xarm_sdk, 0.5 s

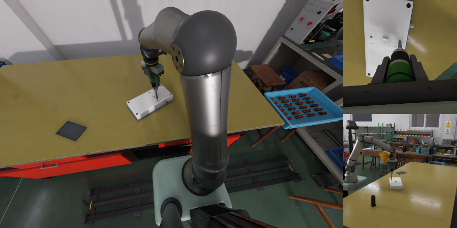R 513 150 205, -1 0 -100, -75 -66 0, 37. Base. Camera 3 139 643, 55 -9 -83, -16 -99 0
arm.set_servo_cartesian([512.9, 150.3, 205.0, 179.8, 0.3, -48.4])
arm.set_gripper_position(283)
base.move(0.0, 0.0, 0.0)

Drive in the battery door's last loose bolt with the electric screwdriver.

arm.set_servo_cartesian([512.4, 150.6, 193.5, 179.9, 0.3, -48.4])
arm.set_gripper_position(7)
